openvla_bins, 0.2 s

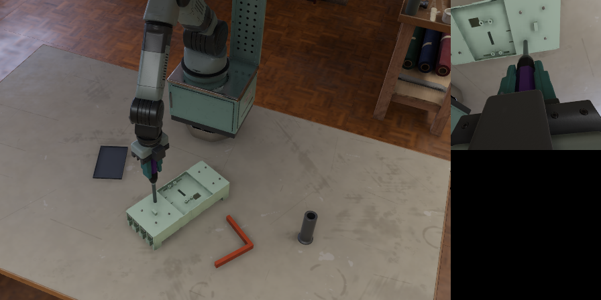R -209 56 1512, -4 69 72, -70 49 -52, 27. Camera 1347, 4 -70 -72

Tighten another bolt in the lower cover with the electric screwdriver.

129 126 126 128 123 122 0
